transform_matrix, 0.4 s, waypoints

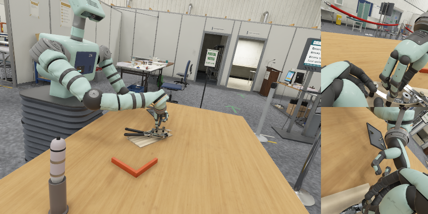R 580 -36 53, 0 0 -100, 5 100 0, 5, tips 13 32 103, 20 51 105, 5 48 103. L 574 16 54, -22 -84 -50, -97 26 0, 5, tips 15 -27 90, 15 -52 92, 5 -36 62. Base. Camera 739 -944 449, -16 94 -30, 97 21 14
right matrix: -0.999 0.048 -0.003 0.580 0.048 0.999 -0.003 -0.036 0.003 -0.004 -1.000 0.053; gripper: 0.005; thumb: 0.013 0.032 0.103; index: 0.020 0.051 0.105; middle: 0.005 0.048 0.103
left matrix: -0.130 -0.967 -0.220 0.574 -0.483 0.255 -0.837 0.016 0.866 -0.002 -0.500 0.054; gripper: 0.005; thumb: 0.015 -0.027 0.090; index: 0.015 -0.052 0.092; middle: 0.005 -0.036 0.062
base: 0.000 0.000 0.000

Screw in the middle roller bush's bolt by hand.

right matrix: -0.971 0.241 0.004 0.579 0.241 0.971 -0.007 -0.036 -0.005 -0.006 -1.000 0.052; gripper: 0.015; thumb: 0.012 0.026 0.104; index: 0.020 0.054 0.106; middle: 0.006 0.055 0.106
left matrix: -0.130 -0.967 -0.220 0.574 -0.483 0.256 -0.838 0.016 0.866 -0.003 -0.500 0.055; gripper: 0.004; middle: 0.005 -0.037 0.062
